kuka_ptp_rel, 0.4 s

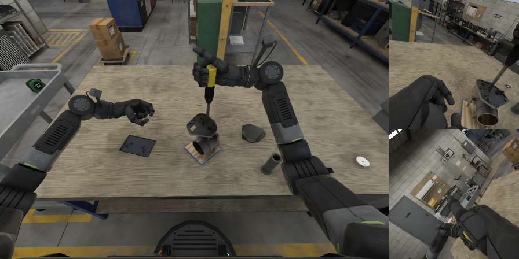R joints 45 16 -19 87 107 -71 36, 474 3 1155, -58 82 -1, 82 58 0, 0, tips 66 95 80, 22 46 75, 5 45 75, -11 44 75, -29 47 75. L joints 35 45 -29 89 103 -60 10, 490 168 961, -29 -78 -56, -94 35 0, 6, tips 18 -32 106, 18 -63 107, 6 -43 74, -10 -40 66, -21 -39 60. Torso joints 324. Base. Head 0 50. Camera 81 1 1410, 63 0 -78, 0 -100 0

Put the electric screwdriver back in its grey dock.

R: PTP_REL {A1 -3.24, A2 7.30, A3 4.67, A4 12.10, A5 -2.40, A6 4.79, A7 10.41}
L: PTP_REL {A1 0.00, A2 0.01, A3 -0.04, A4 0.13, A5 -0.09, A6 0.06, A7 0.13}
L: GRIP(6.6)
